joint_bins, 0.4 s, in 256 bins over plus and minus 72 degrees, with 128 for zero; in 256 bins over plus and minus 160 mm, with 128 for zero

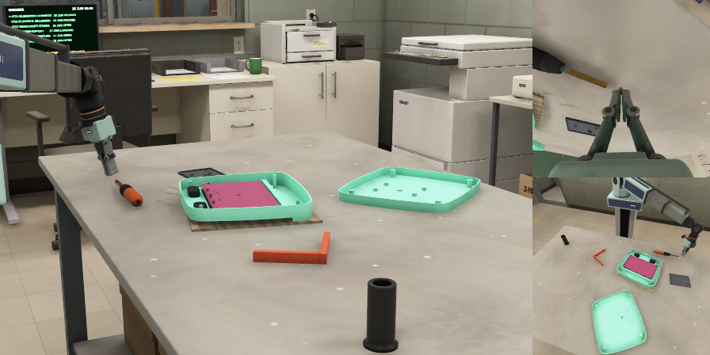R joints -61 80 157 157 -13 -72 38, 473 662 44, 24 1 -97, -43 90 -10, 2. Torso joints 675. Base. Camera 56 -1239 473, 40 89 -23, 91 -41 -1

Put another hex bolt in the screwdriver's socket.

125 125 116 116 113 147 100 0 128 128 128 128
